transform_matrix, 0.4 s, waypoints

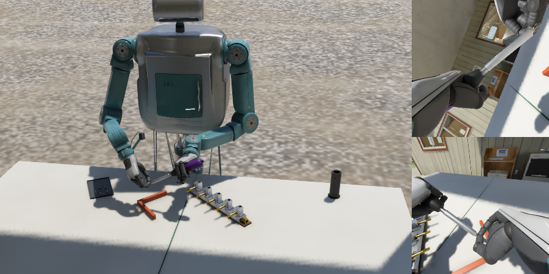R 440 -58 852, -19 62 -77, 98 5 -20, 0, tips 18 42 106, 19 54 108, 6 45 63. L 493 97 891, 72 30 -62, -69 29 -66, 0, tips 35 -64 103, 20 -37 68, 5 -37 67. Base. Camera 2022 437 1841, -89 -15 -43, -16 99 -2
right matrix: 0.083 0.979 -0.187 0.440 0.786 0.051 0.616 -0.058 0.612 -0.199 -0.765 0.852; gripper: 0.000; thumb: 0.018 0.042 0.106; index: 0.019 0.054 0.108; middle: 0.006 0.045 0.063
left matrix: 0.014 -0.691 0.723 0.493 -0.908 0.294 0.298 0.097 -0.418 -0.660 -0.624 0.891; gripper: 0.000; thumb: 0.035 -0.064 0.103; index: 0.020 -0.037 0.068; middle: 0.005 -0.037 0.067
base: 0.000 0.000 0.000

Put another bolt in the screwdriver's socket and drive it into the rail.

right matrix: 0.080 0.979 -0.186 0.441 0.784 0.053 0.619 -0.047 0.616 -0.195 -0.763 0.859; thumb: 0.020 0.056 0.097; index: 0.023 0.039 0.096
left matrix: 0.013 -0.693 0.721 0.492 -0.907 0.295 0.300 0.094 -0.420 -0.658 -0.625 0.891; thumb: 0.034 -0.066 0.102; index: 0.022 -0.045 0.058; middle: 0.006 -0.047 0.057
